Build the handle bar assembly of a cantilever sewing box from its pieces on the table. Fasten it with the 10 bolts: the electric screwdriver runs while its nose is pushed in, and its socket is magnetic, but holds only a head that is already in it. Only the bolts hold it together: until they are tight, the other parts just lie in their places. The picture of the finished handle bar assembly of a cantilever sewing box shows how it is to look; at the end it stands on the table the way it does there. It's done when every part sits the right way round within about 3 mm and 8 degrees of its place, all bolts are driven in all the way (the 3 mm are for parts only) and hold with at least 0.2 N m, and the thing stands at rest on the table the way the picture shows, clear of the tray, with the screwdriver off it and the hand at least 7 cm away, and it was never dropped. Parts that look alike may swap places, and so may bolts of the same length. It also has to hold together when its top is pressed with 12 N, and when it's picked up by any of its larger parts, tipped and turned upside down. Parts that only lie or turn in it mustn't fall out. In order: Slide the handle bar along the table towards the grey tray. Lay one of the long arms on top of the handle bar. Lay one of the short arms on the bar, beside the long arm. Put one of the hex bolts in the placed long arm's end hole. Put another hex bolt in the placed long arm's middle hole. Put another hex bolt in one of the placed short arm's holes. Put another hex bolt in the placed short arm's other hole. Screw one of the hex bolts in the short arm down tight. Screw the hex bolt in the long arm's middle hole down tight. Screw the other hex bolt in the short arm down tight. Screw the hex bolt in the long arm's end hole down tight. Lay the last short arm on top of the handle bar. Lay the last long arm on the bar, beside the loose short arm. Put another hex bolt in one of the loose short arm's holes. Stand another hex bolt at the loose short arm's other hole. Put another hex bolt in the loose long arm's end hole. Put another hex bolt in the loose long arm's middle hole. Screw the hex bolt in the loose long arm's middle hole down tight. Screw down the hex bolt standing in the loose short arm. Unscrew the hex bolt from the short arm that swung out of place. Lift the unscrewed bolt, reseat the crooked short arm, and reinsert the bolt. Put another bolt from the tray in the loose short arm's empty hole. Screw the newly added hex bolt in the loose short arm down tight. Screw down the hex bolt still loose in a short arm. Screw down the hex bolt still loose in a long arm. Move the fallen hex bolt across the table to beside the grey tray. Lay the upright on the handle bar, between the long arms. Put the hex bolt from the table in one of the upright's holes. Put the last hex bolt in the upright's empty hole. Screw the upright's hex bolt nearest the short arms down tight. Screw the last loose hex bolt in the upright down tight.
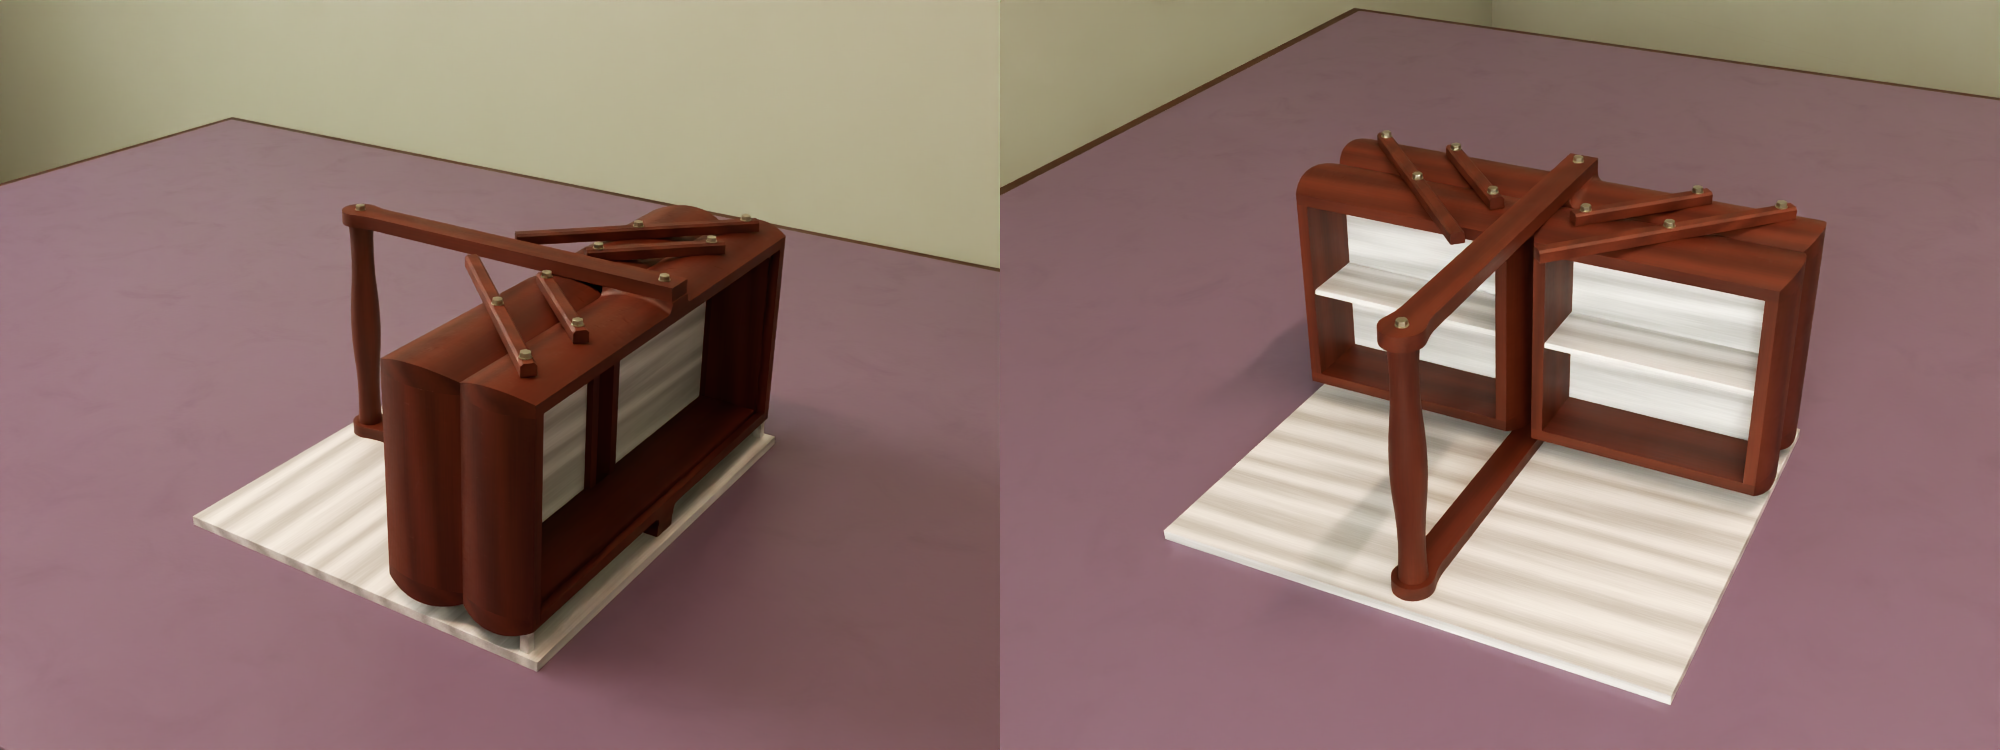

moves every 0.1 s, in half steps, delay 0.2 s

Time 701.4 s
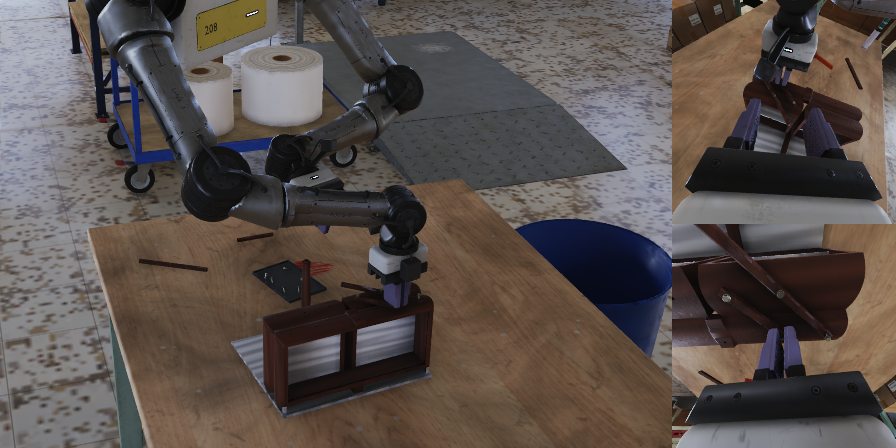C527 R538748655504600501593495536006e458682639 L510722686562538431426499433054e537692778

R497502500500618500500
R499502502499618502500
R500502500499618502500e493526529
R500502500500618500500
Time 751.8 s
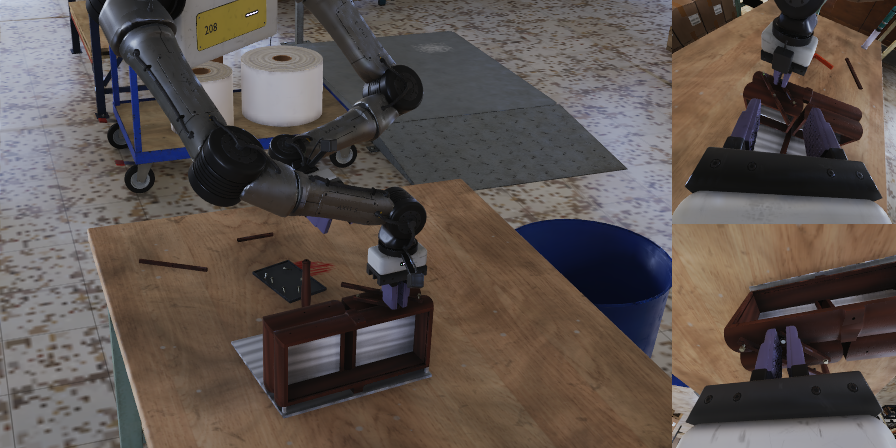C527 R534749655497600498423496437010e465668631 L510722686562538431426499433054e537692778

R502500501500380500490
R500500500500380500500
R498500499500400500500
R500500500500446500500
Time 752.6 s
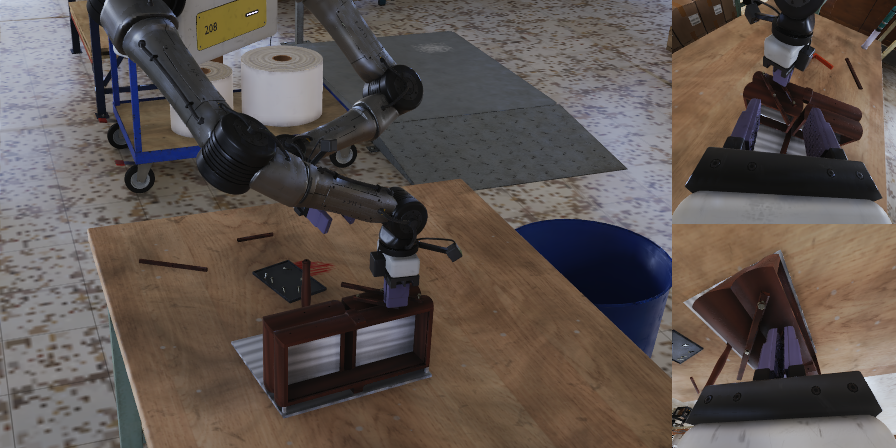C527 R535749654501600496525496403006e468663630 L510722686562538431426499433054e537691778

hold
hold
hold
hold
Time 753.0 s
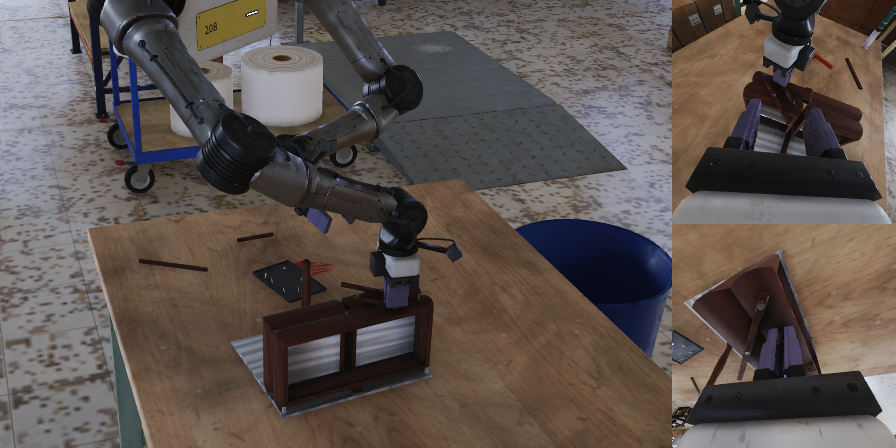C527 R535749654501600496525496403006e468663630 L510722686562538431426499433054e537691778

hold
R500500500500502500500
R500502500500540500500e500502500
R500502500500588500500
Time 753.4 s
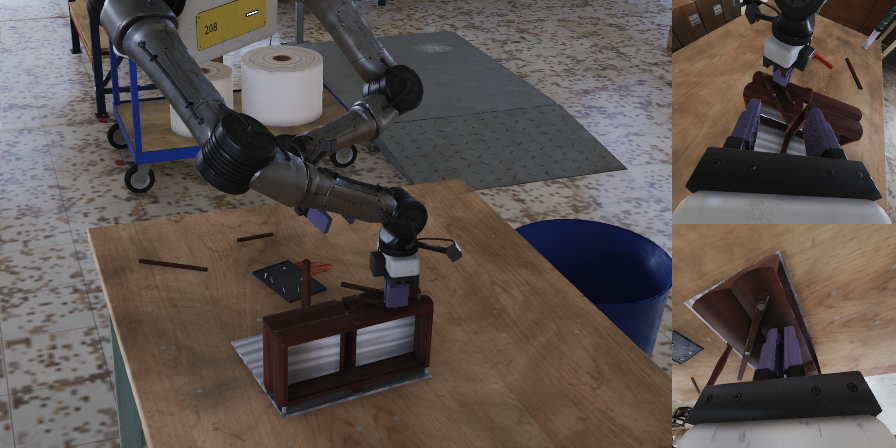C527 R535749654501600496524496403006e468663630 L510722686562538431426499433054e537691778

R499502502500612500500 L500500500
R499502502500618500500
R499502502500620500500
R499502502501620498500e490516505
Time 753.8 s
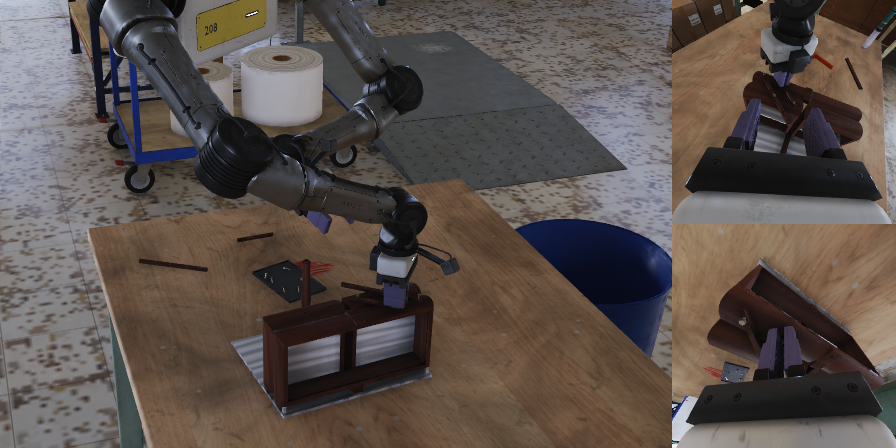C527 R534749655497600497442496418006e466667631 L510722686562538431426499433054e537692778

R499502502501620498500
R500502500500620500500
R500502500502620501500
R500502500500620500500
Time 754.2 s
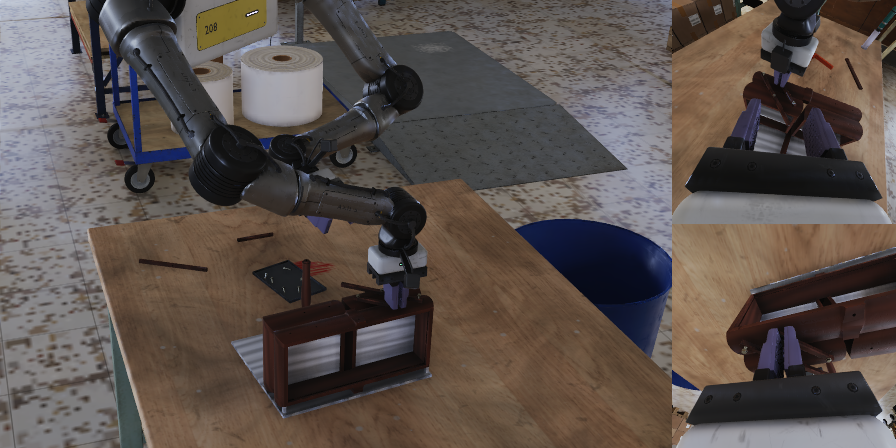C527 R534749656496600500401496484006e464670632 L510722686562538431426499433054e537692778

R500502500500618500500
R502502501500618500500e491520511
R502502501500620500500
R502502501500620500500
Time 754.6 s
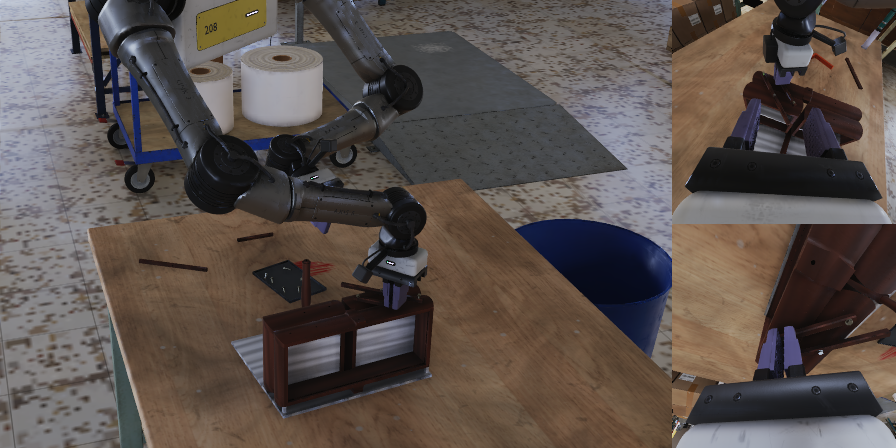C527 R535749658497600504425496566006e461675635 L510722686562538431426499433054e537692778

R502502501500618500500
R500502500498618499500
R500502500498620499500
R501502498500620500500e490522520
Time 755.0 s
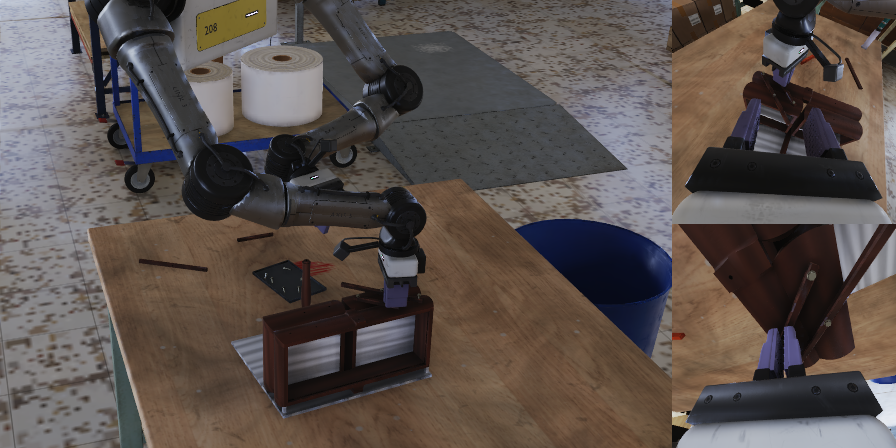C527 R537749657501600504517496599006e458681638 L510722686562538431426499433054e537692778

R501502498500618500500
R501502498500618500500
R501502498498620499500
R501502498498620499500e492524527
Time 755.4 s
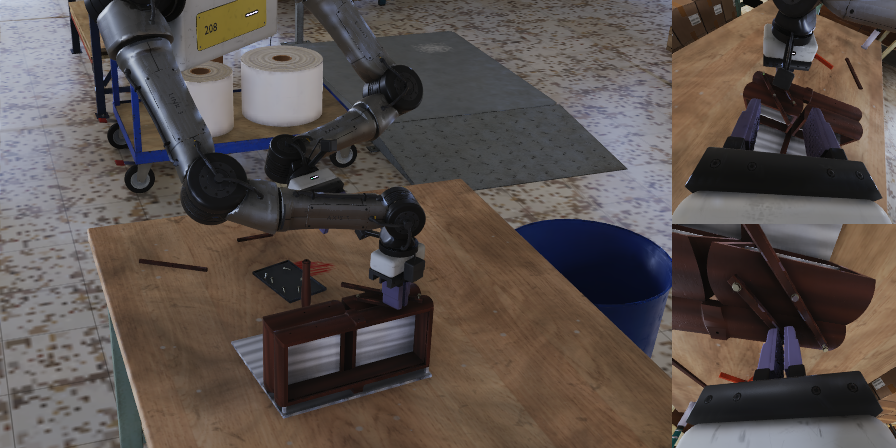C527 R538749656504600502587496549006e456686644 L510722686562538431426499433054e537692778

R500502497500618500500
R498502499500618500500
R498502499498620499500
R498502499499620502500e497524537
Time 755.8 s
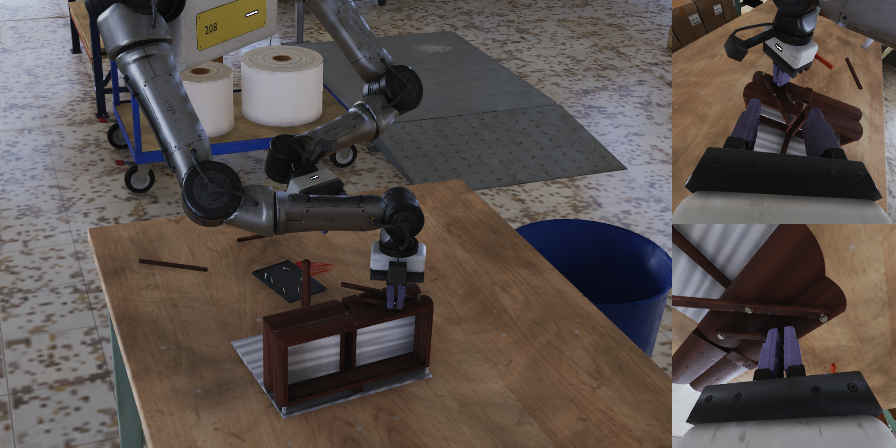C527 R537749654504600499593496462006e455692650 L510722686562538431426499433054e537692778

R498502499499618502500
R498502499499612502514
R498500499500540500504
R498500499500446500500
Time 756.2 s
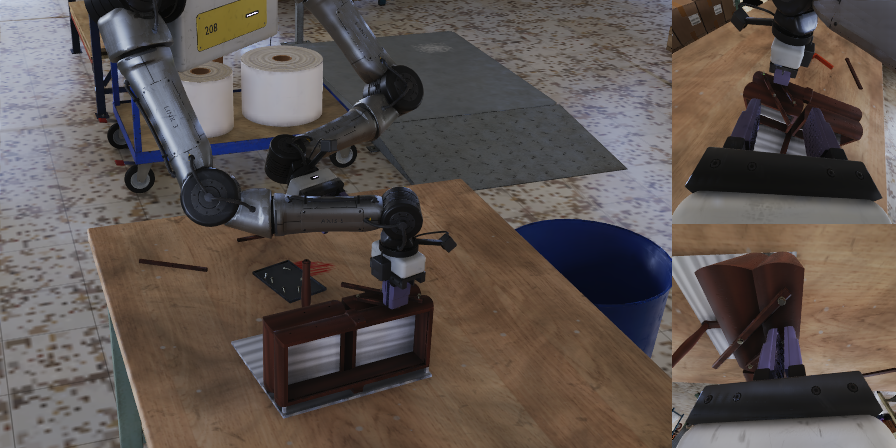C527 R536749654501600497537496407006e454697659 L510722686562538431426499433054e537692778

R498500499498392499500
R500498497498378499500
R500498500500380500500
R502500501500382500500
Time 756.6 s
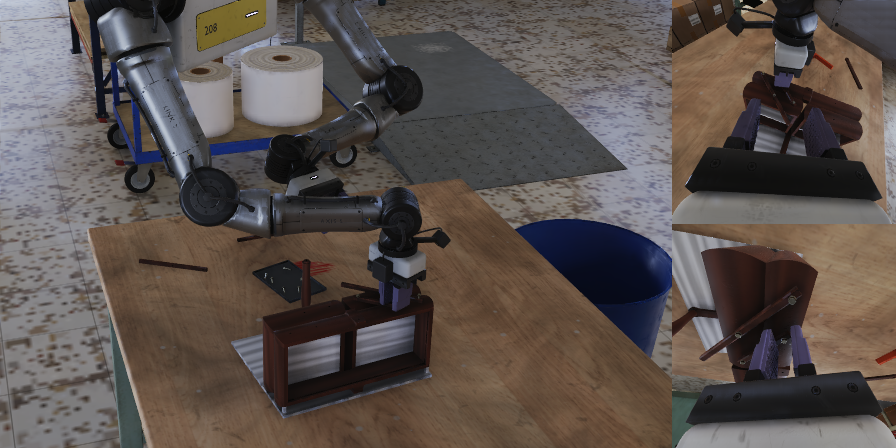C527 R537749654504600497591495459010e454694654 L510722686562538431426499433054e537692778

R502500501500382500500e509472463
R500500500502380501500
R498500499502382501500
R500500500500382500500
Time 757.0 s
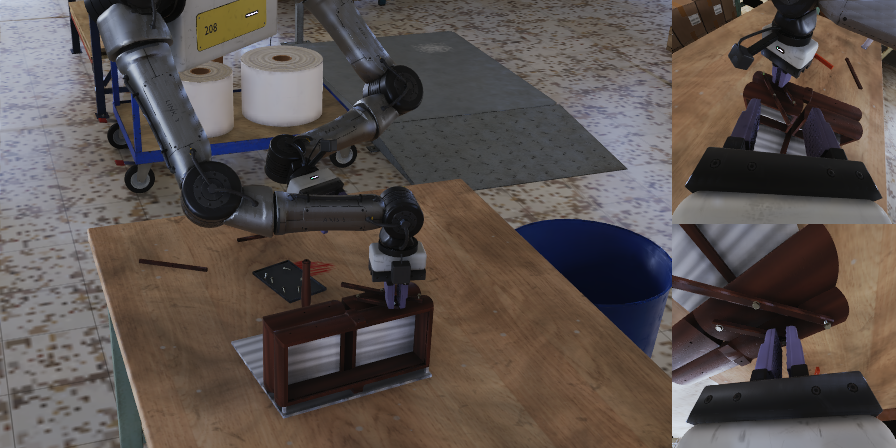C527 R538749655504600501594496535010e456689646 L510722686562538431426499433054e537692778

R502498501500380500500
R500498500500380500500e513470474
R500500500500382500500
R501500498500382500500
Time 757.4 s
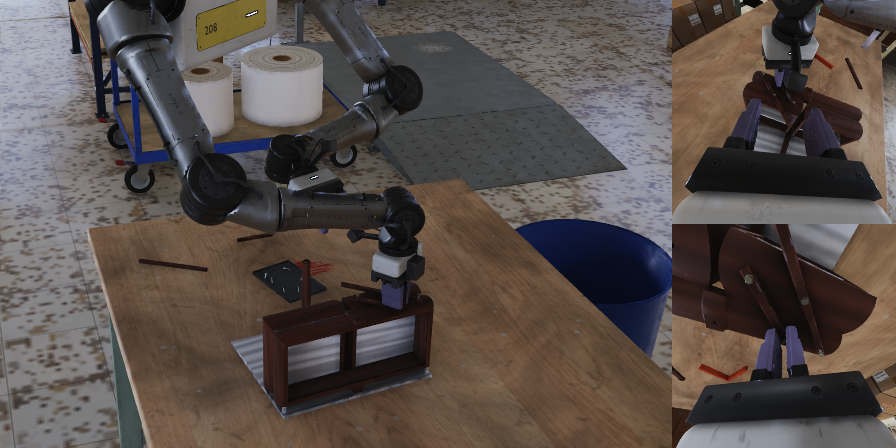C527 R537749657502600504531496595010e457683640 L510722686562538431426499433054e537692778

R500500500502382501500
R500498500500382500500
R501500498500380500500
R501500498500380500500e515472483
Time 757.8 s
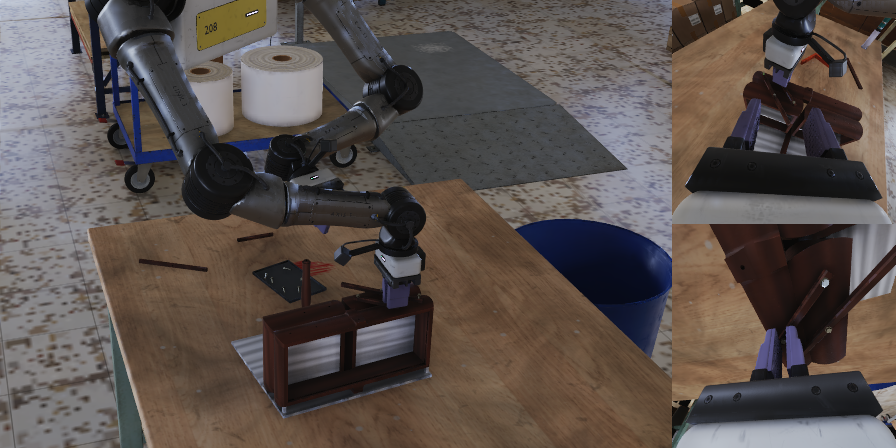C527 R536749658498600504437496577010e460678636 L510722686562538431426499433054e537692778

R500500500500382500500
R498500499500382500500
R497500500500380500500
R500500500500380500500
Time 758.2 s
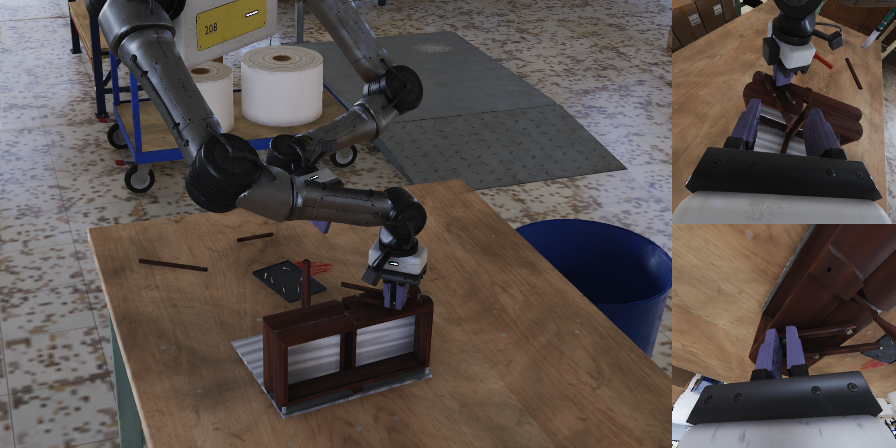C527 R534749657496600501401496510010e462673633 L510722686562538431426499433054e537692778

R500500500500382500500
R502500501500382500500e515474492
R500500500500382500500
R501498498500380500490
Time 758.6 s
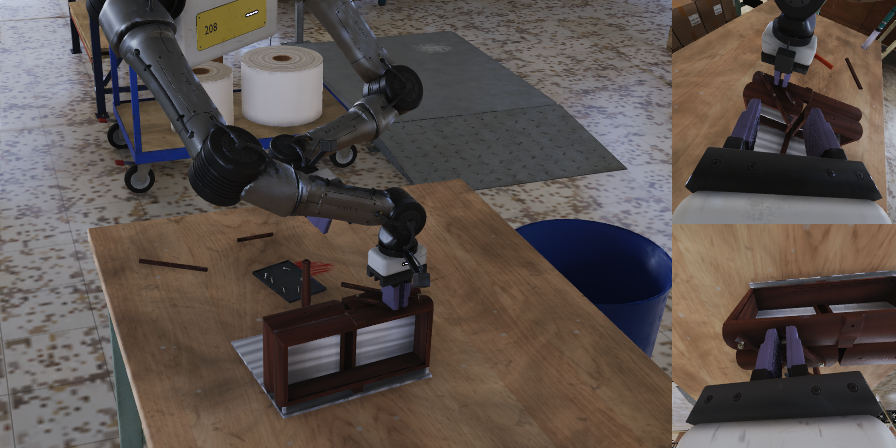C527 R534749655498600497438496421010e465668631 L510722686562538431426499433054e537692778

R500500500500380500500
R500500500500384500500
R500500500500422500500
R500500500500470500500
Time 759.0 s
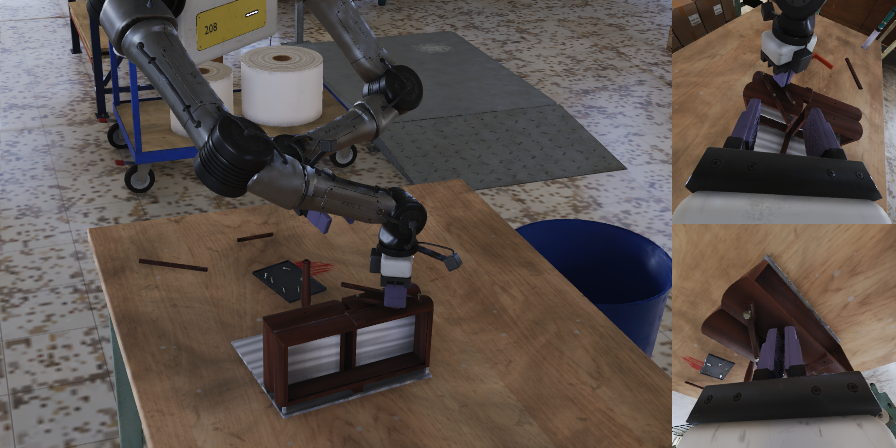C527 R535749654501600496519496402006e467664630 L510722686562538431426499433054e537692778

hold
R500500500500500500500
hold
hold
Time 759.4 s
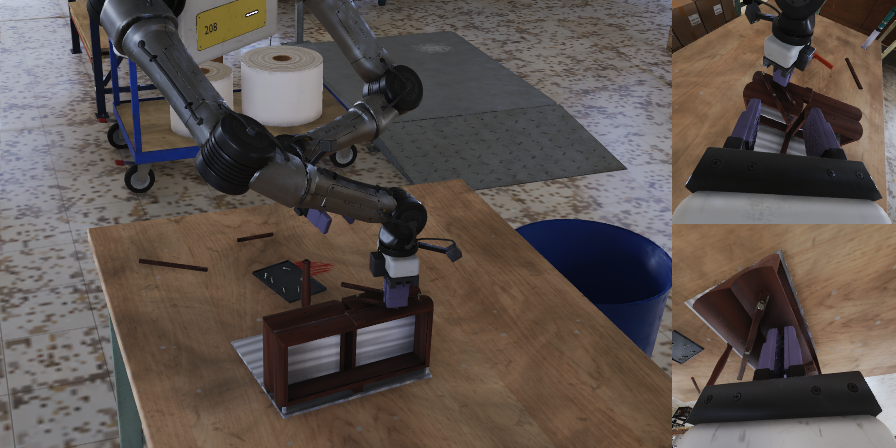C527 R535749654501600496525496403006e468664630 L510722686562538431426499433054e537692778

hold
hold
hold
hold
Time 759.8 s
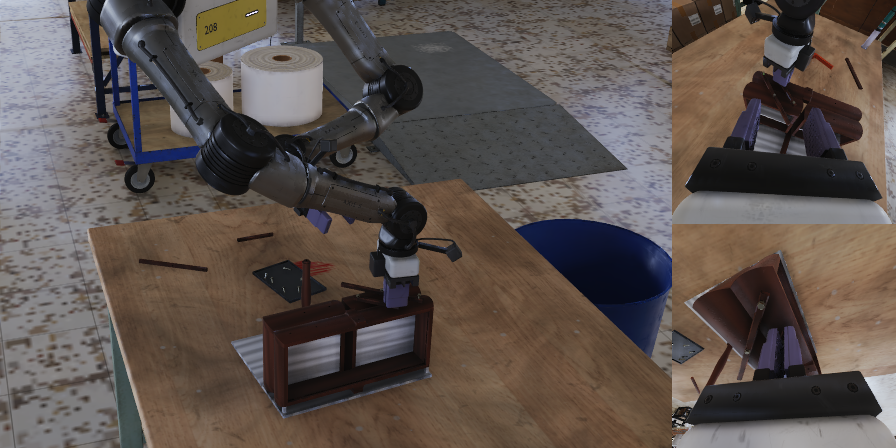C527 R535749654501600496525496403006e468664630 L510722686562538431426499433054e537692778

hold
R500500500500522500500
R500502500500568500500
R499502502500606500500e495512503
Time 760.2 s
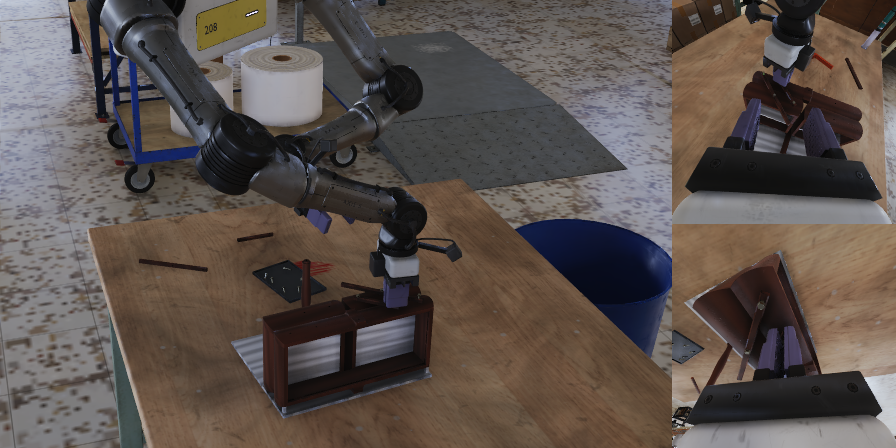C527 R535749654501600496518496402006e467664630 L510722686562538431426499433054e537692778

R499502502500618500500
R499502502500618500500
R499502502500620500500
R497502500502620501500
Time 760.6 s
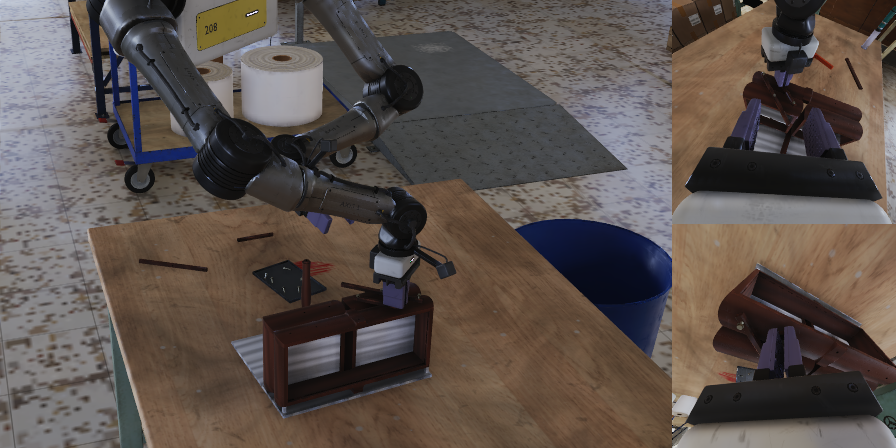C527 R534749655498600497440496420006e465667631 L510722686562538431426499433054e537692778

R499502502502618501500
R499502502500618500500e491518508
R499502502500620500500
R499502502502620501500
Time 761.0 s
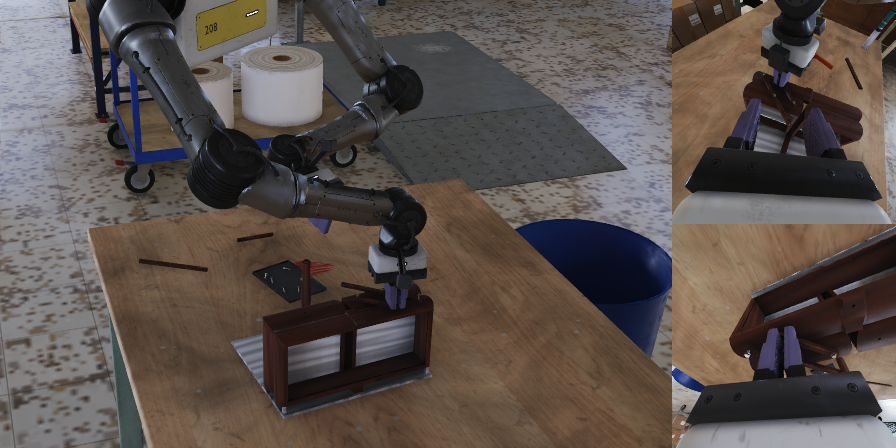C527 R534749657497600501400497508006e463672633 L510722686562538431426499433054e537692778

R500502500500618500500
R500502500500618500500
R500502500500620500500
R500502500500620500500e491520513
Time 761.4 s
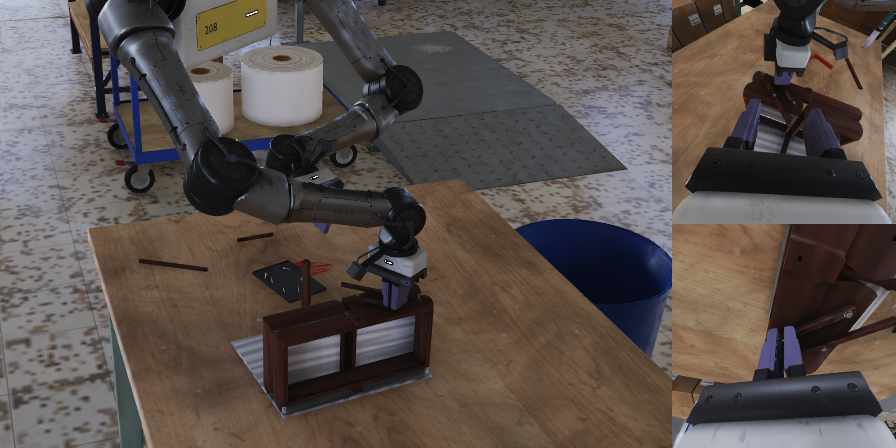C527 R536749658498600504435496576006e460677636 L510722686562538431426499433054e537692778

R500502500500618500500
R500502500500618500500
R500502500500620500500
R500502500500620500500
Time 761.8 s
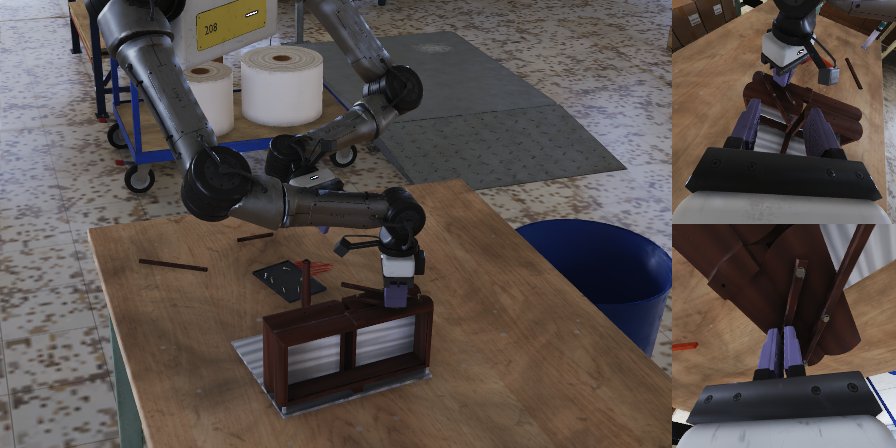C527 R537749657502600504530496595006e458682639 L510722686562538431426499433054e537692778

R498502499500618500500
R498502499500618500500e492522525
R498502499500620500500
R500502500500620500500
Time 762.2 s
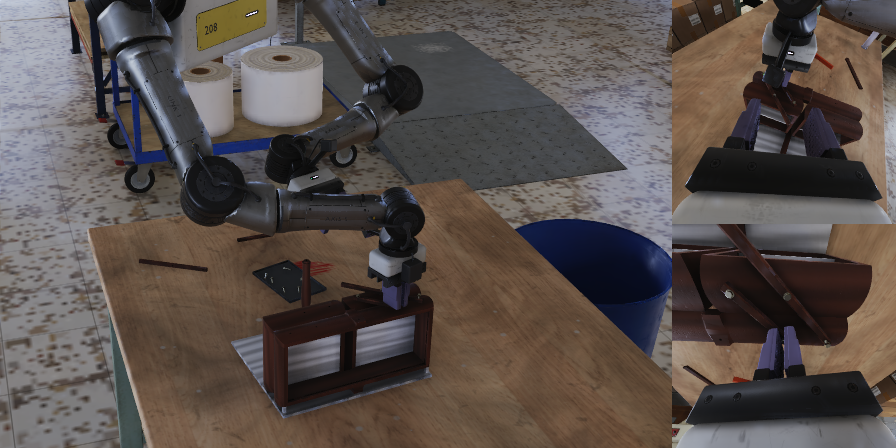C527 R538749656504600502588495547006e456688645 L510722686562538431426499433054e537692778

R500502500499618502500
R498502499499620502500e495524533
R498502499498620499500
R498502499498618499500
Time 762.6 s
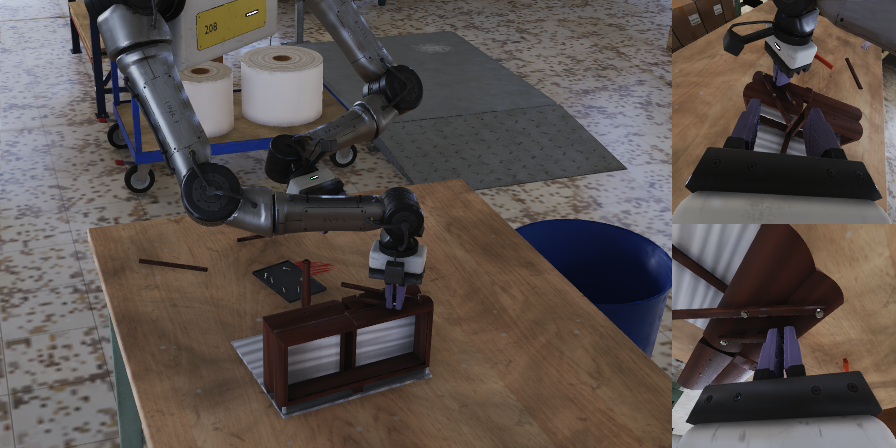C527 R537749654503600498591496460006e455693652 L510722686562538431426499433054e537692778

R498502499500618500500
R498502499499574502515
R498500499499480502504
R498500499500408500500
